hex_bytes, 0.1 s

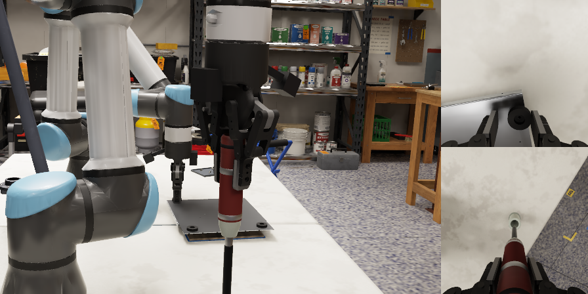R 20 155 664, 0 100 0, 59 0 -81, 32. L -104 433 1505, 0 100 0, -5 0 100, 38. Camera 485, 1 19 98, 100 -4 0

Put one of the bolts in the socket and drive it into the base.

800800800800800800BE28008008008008008008E0
